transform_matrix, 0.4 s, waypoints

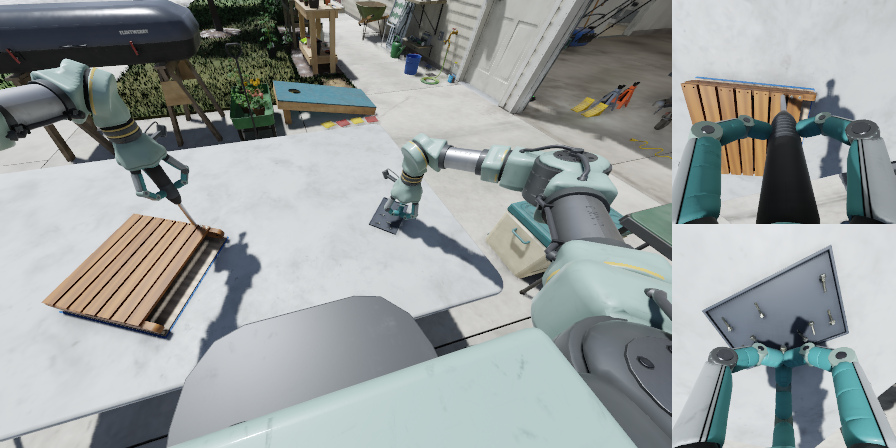R 532 -359 790, 0 0 -100, -11 -99 0, 0, tips 0 -8 133, 7 4 133, -6 3 131. L 637 286 960, 0 -1 -100, 17 -99 1, 30, tips 0 23 133, 18 -12 133, -21 -11 133. Base. Head -15 50. Camera 99 -21 1356, 61 -16 -77, -26 -97 0
right matrix: 0.994 -0.113 -0.003 0.532 -0.113 -0.994 0.000 -0.359 -0.003 0.000 -1.000 0.790; gripper: 0.000; thumb: 0.000 -0.008 0.133; index: 0.007 0.004 0.133; middle: -0.006 0.003 0.131
left matrix: 0.986 0.165 0.004 0.637 0.165 -0.986 -0.010 0.286 0.003 0.010 -1.000 0.960; gripper: 0.030; thumb: 0.000 0.023 0.133; index: 0.018 -0.012 0.133; middle: -0.021 -0.011 0.133
base: 0.000 0.000 0.000
head: -0.262 0.881

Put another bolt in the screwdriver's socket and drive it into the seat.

right matrix: 0.994 -0.113 -0.004 0.532 -0.113 -0.994 -0.001 -0.359 -0.004 0.002 -1.000 0.790; thumb: 0.000 -0.005 0.131; index: 0.002 -0.002 0.128; middle: -0.002 0.002 0.129
left matrix: 0.986 0.165 0.000 0.637 0.165 -0.986 -0.009 0.287 -0.001 0.009 -1.000 0.942; gripper: 0.023; thumb: 0.000 0.021 0.132; index: 0.015 -0.009 0.131; middle: -0.018 -0.010 0.131
head: -0.260 0.881
